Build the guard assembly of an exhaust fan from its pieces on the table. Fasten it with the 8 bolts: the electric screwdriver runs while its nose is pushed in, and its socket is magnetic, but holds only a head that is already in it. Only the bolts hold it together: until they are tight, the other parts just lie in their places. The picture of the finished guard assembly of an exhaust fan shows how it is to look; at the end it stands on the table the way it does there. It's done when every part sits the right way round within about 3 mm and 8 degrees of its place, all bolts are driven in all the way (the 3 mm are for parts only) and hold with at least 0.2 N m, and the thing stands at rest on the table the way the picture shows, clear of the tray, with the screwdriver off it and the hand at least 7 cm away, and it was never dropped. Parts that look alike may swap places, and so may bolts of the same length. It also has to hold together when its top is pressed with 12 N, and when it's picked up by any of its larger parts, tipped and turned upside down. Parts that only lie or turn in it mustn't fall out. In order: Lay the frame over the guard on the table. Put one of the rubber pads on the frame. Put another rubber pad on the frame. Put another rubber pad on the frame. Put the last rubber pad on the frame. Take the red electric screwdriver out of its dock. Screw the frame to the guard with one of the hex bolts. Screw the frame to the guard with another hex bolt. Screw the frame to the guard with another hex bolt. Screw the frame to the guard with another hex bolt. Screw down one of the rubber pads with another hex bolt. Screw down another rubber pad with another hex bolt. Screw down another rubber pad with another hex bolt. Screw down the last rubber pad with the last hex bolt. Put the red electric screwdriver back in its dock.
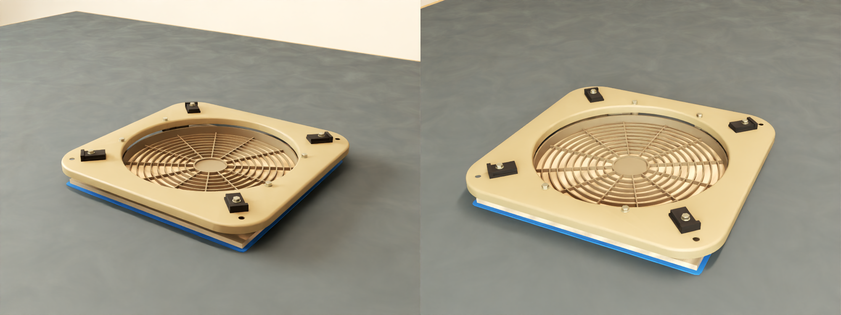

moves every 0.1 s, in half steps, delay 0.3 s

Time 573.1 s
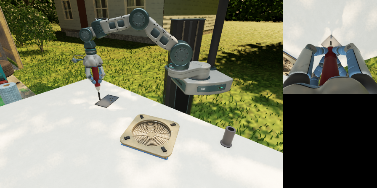C527 R429590460504600498541501591027t500480656i524500656m500525656r477500657e496507455

Rt501522488i462497474m504465478r540497471
Rt501522488i461497474m504465478r540497471
Rt501522488i461497474m504465478r540497471
Rt501522488i461497474m504465478r540497471
Rt501522488i462497474m504465478r540497471
Rt501522488i462497474m504465478r540497471
Rt501522488i462497474m504465478r540497471
Rt501522488i461497474m504465478r540497471
R500500500t501522488i461497474m504465478r540497471
R501510503t501522488i461497474m504465478r540497471
R501516503t501522488i462497474m504465478r540497471
R502512501t501522488i462497474m504465478r540497471
Rt501522488i462497474m504465478r540497471
R502496501t501522488i461497474m504465478r540497471
Rt501522488i461497474m504465478r540497471
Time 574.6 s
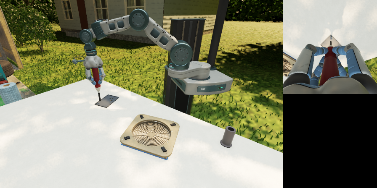C527 R429592461504600498541501591027t500480656i524500656m500525656r477500657e495507455

Rt501522488i461497474m504465478r540497471
Rt501522488i462497474m504465478r540497471
R501500498t501522488i462497474m504465478r540497471
R500502500t501522488i462497474m504465478r540497471
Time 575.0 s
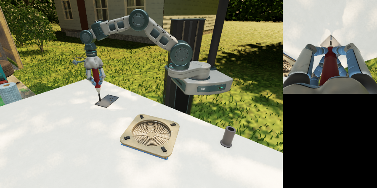C527 R429593461504600498541501591027t500480656i524500656m500525656r477500657e495507455

R500504500t501522488i461497474m504465478r540497471
R500502500t501522488i461497474m504465478r540497471
R503504499t501522488i462497474m504465478r540497471
R503504499t501522488i462497474m504465478r540497471
R502502501t501522488i462497474m504465478r540497471
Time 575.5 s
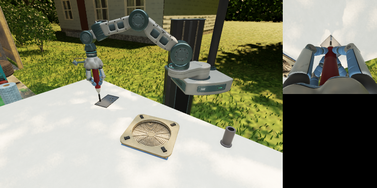C527 R429594461504600498541501591027t500480656i524500656m500525656r477500657e495508455

Rt501522488i461497474m504465478r540497471
Rt501522488i461497474m504465478r540497471
Rt501522488i462497474m504465478r540497471
Rt501522488i462497474m504465478r540497471
